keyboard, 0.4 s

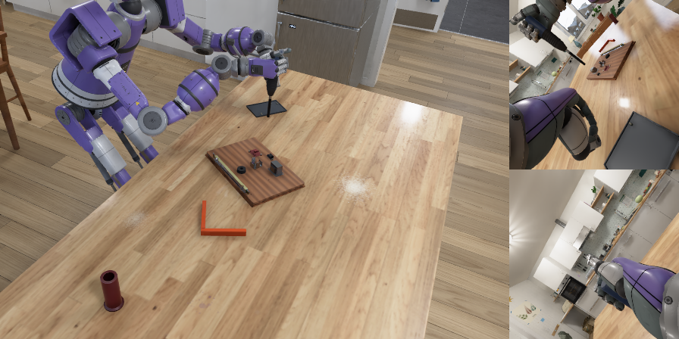R 156 609 1403, 77 -8 64, 64 -4 -77, 0, tips 66 95 80, 22 38 78, 5 36 76, -11 34 74. L 139 862 1617, 29 95 -9, -11 13 99, 0, tips 18 -39 106, 19 -51 108, 7 -45 63, -11 -43 56. Base. Camera 1717, 5 62 79, 100 -8 0

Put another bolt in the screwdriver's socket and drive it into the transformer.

R> d10 r2 w70 q3 L> a3 r49 s19 i1 e16 l12
